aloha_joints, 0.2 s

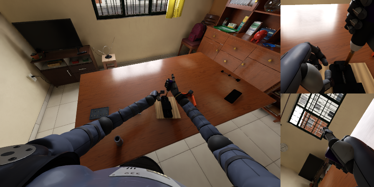R joints 35 19 -41 51 -6 37 139, 683 -79 201, 17 96 24, 98 -18 3, 0, tips 64 97 78, 22 42 84, 5 39 79, -11 37 75, -29 43 74. L joints 35 3 -54 65 -4 -41 98, 642 -79 51, 25 -62 -75, -93 -37 0, 3, tips 18 -34 106, 18 -60 107, 6 -44 74, -10 -41 65, -22 -39 59. Torso joints 748. Base. Head 9 50. Camera 127 12 695, 63 10 -77, 16 -99 0
[0.608, 0.050, -0.938, 1.140, -0.066, -0.709, 1.716, 0.03, 0.018, -0.034, 0.106, 0.018, -0.060, 0.107, 0.006, -0.044, 0.074, -0.010, -0.041, 0.065, -0.022, -0.039, 0.059, 0.616, 0.329, -0.716, 0.898, -0.096, 0.653, 2.420, 0.00, 0.064, 0.097, 0.078, 0.022, 0.042, 0.084, 0.005, 0.039, 0.079, -0.011, 0.037, 0.075, -0.029, 0.043, 0.074, 0.748, 0.000, 0.000, 0.000, 0.163, 0.873]

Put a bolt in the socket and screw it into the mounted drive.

[0.607, 0.051, -0.938, 1.142, -0.067, -0.709, 1.717, 0.03, 0.018, -0.034, 0.106, 0.018, -0.060, 0.107, 0.006, -0.044, 0.074, -0.010, -0.041, 0.066, -0.021, -0.039, 0.059, 0.613, 0.329, -0.716, 0.898, -0.096, 0.654, 2.418, 0.00, 0.064, 0.095, 0.080, 0.022, 0.041, 0.078, 0.005, 0.040, 0.073, -0.011, 0.038, 0.070, -0.029, 0.043, 0.072, 0.748, 0.000, 0.000, 0.000, 0.161, 0.873]
